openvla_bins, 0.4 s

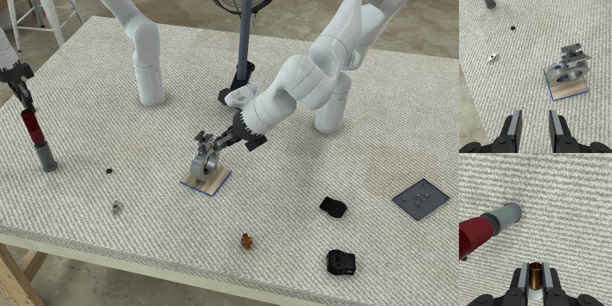R -614 -144 1291, 15 76 63, -66 -40 64, 13. L -13 -25 1021, -49 34 80, 69 -42 60, 28. Camera 989, 0 -71 -70

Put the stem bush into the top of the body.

179 117 82 125 171 141 21 100 146 136 162 101 113 83
